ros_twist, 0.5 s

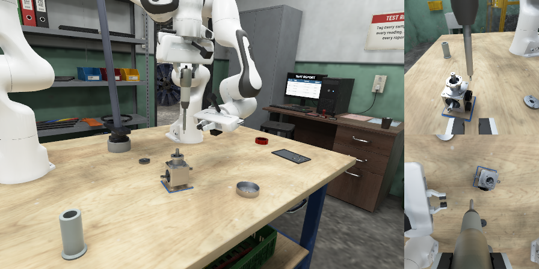R 384 75 357, 0 0 -100, 0 -100 0, 37. L 380 159 170, 0 -97 -24, -100 1 -4, 14. Camera 1004 -402 389, -71 64 -28, 66 75 5

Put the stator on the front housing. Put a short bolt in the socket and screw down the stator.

right_twist: {linear: {x: 0.055, y: -0.066, z: -0.073}, angular: {x: 0.00, y: 0.00, z: 0.00}}
right_gripper: {position: 0.000}
left_twist: {linear: {x: 0.075, y: 0.199, z: -0.014}, angular: {x: 0.50, y: -0.23, z: -0.09}}
left_gripper: {position: 0.054}
